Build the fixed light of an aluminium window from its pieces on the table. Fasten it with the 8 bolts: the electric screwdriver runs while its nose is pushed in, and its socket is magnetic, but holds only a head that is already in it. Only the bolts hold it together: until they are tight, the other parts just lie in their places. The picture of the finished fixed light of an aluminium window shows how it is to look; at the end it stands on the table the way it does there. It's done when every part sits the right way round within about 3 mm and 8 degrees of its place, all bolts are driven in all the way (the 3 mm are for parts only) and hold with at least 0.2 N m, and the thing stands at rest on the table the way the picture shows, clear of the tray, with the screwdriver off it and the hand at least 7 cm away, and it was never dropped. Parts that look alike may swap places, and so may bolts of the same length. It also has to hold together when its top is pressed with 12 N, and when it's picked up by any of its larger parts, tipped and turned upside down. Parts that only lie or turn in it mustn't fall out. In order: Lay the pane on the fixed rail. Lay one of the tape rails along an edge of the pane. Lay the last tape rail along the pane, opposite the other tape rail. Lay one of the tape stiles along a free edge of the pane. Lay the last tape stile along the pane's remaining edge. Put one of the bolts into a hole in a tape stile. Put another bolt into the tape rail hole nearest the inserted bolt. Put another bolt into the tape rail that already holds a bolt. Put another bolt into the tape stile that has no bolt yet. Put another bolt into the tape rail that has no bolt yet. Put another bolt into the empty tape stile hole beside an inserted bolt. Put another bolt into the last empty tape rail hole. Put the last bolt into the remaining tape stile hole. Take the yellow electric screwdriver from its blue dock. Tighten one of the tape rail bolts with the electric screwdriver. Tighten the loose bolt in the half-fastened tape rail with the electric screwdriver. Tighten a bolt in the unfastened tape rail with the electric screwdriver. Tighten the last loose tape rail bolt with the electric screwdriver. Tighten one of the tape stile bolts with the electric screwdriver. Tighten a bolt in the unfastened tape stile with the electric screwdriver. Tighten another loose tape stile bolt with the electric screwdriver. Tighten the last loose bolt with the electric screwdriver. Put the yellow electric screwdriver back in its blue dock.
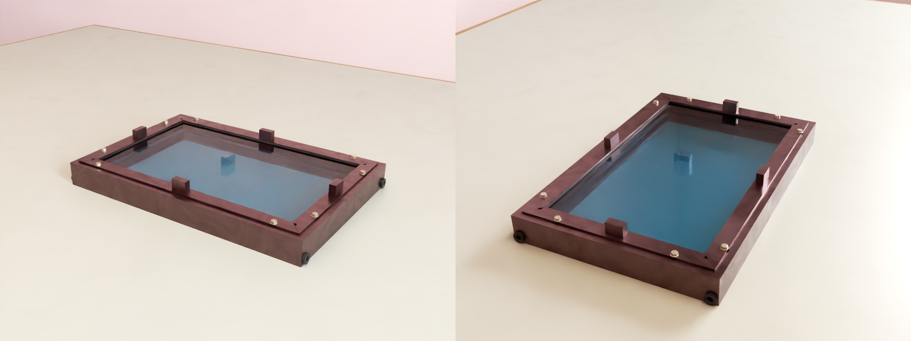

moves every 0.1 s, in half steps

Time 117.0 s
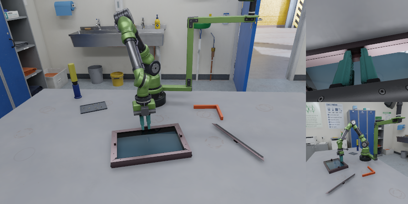C527 R487636459502600500599498516017e467523511

hold
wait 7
R500500500
R500500500500500498515
R500500500500500498513
hold
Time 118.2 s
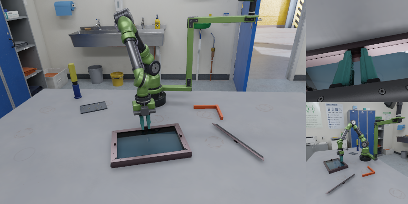C527 R487635459502600499599498516017e467523511

hold
hold
hold
hold
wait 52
R500492500
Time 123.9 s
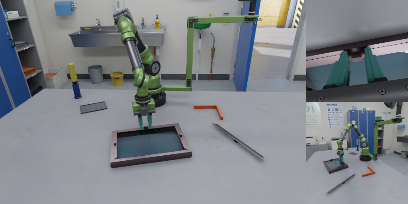C527 R487636459503600499599498516030e467523511

R500482500
R504478500500502500500
R512482497500506500510
R534486494502514500500
R559486491502522502500
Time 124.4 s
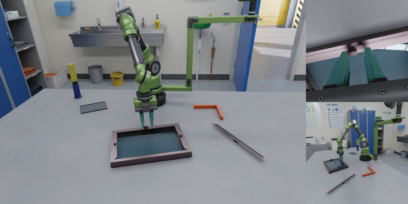C527 R491631458503600500599497510030e470521513

R579482485500528502500
R590478480500534500500
R594476475502536500500
R596476477502536500500e533510468
R596476481500538500500
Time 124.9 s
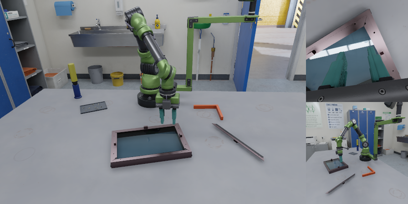C527 R516625452501600500598499479040e481522506

R599478485500538500500
R597478485500536500500
R595478483500536500500
R595478483500538498500
R595480485500538498500
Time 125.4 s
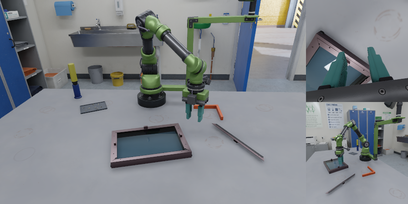C527 R540619448500600500586500449040e494526498

R593480483500536500500
R593478483500536500500e555530471
R599480483500536500500
R603484482500536500500
R595484485500534500500
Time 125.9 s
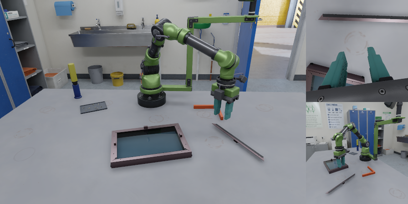C527 R570613443500600501559501419040e512535490

R583484486500530500500
R559492487498522500500
R533502490498512500500
R513508494
R502512496
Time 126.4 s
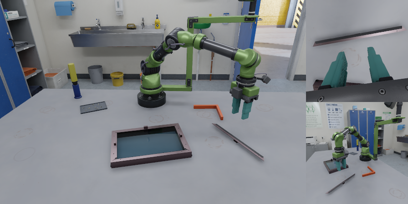C527 R584611440499600500544501410040e524543488

R500510498500500498500
hold
hold
hold
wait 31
R498502500
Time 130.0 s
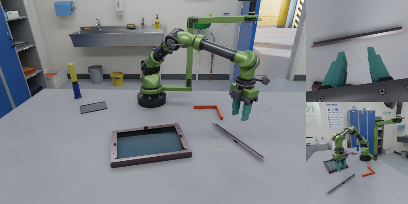C527 R584613440500600500544500410040e524543488

R496508500
R494522499
R492538497
R487554493e490516483
R485564492
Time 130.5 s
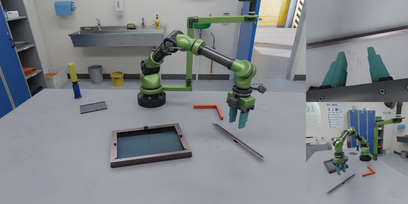C527 R581623439500600500544500410040e522545486

R485568492
R485566494
R487554495
R490542497
R494530499
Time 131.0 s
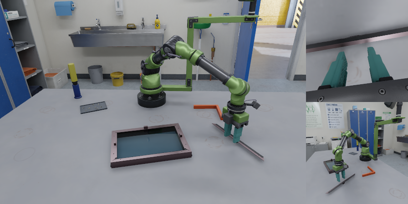C527 R578638437500600500544500410040e521550481

R496522500
R500516500
R502514500
R506508501
R510502503
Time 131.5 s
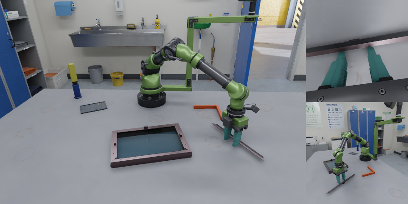C527 R578642438500600500544500410040e522552481

R513500505
R513500505
R513500507
R511500507
R511500507
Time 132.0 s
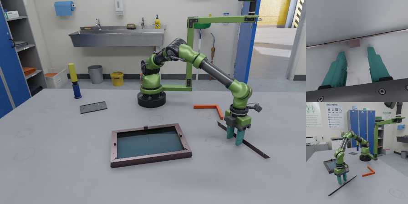C527 R582642439500600500544500410040e524553481

R513500507
R515500506
R515498506
R513500507
R511500507
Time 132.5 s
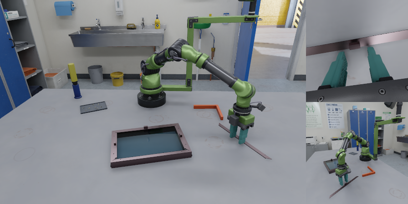C527 R585642441500600500544500410040e526554482

R511500507
R513500507
R515500504
R515498504
R511500505
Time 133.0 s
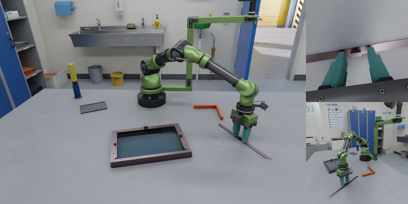C527 R589642443500600500544500410040e529555483

R508500503
R504500502
hold
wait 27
R500500500500500500488
R500502502
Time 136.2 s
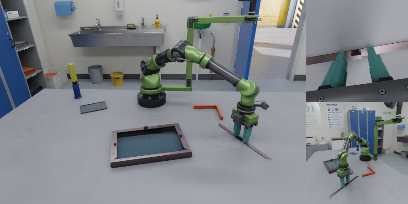C527 R590642443500600500544500410040e530555483

R502502502
R504502500
R502502500500500500472
R500502500
hold
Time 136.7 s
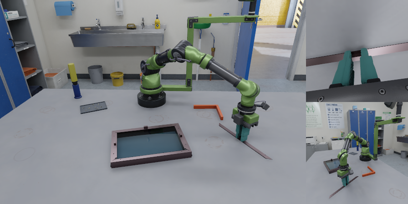C527 R590642443500600500544500410017e530556483

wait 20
R500498500
R500488500e494496499
R494480499500502500500
R485482496500508500500
R471486491500520500500
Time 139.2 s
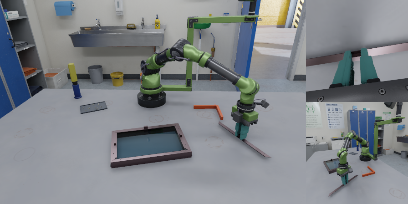C527 R589639443500600500543500410017e528554483

R444486482500534500500
R421484475500544500500
R408482470500550500500
R402482469502554500500
R402480471502556500500e442468505
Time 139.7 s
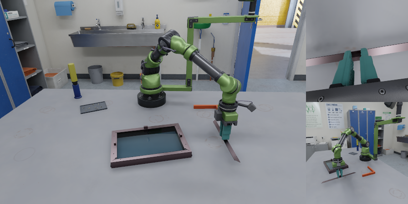C527 R567635436500600500500500400017e515543484

R402480473500556502500
R402480471500554502500
R400478469500554500500
R402476471500556500500
R402478471502556500500
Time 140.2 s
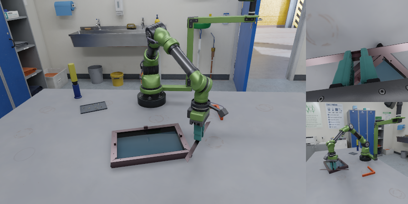C527 R539629428500600500449500414017e502535487

R402480469502554500500e460490505
R400482467500554500500
R400484467500554502500
R402482469500554502500
R406482471500554500500
